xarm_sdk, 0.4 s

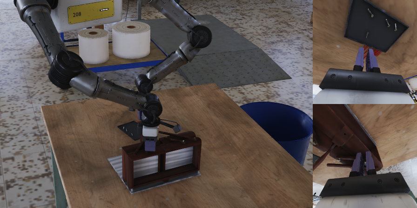R 519 -5 184, 0 0 -100, 78 -63 0, 10. L 143 222 63, 0 0 -100, -97 -24 0, 10. Base. Camera 1778 -906 1174, -71 52 -46, 58 81 2
right.set_servo_cartesian([519.3, -5.3, 183.6, 180.0, -0.1, 51.3])
right.set_gripper_position(91)
left.set_servo_cartesian([142.9, 221.7, 63.2, -179.8, 0.2, -75.9])
left.set_gripper_position(90)
base.move(0.0, 0.0, 0.0)

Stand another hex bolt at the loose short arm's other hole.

right.set_servo_cartesian([519.5, -6.4, 183.7, 180.0, -0.1, 50.9])
right.set_gripper_position(0)
left.set_servo_cartesian([143.1, 221.7, 63.2, -179.8, 0.2, -75.9])
base.move(0.1, 0.2, 0.0)
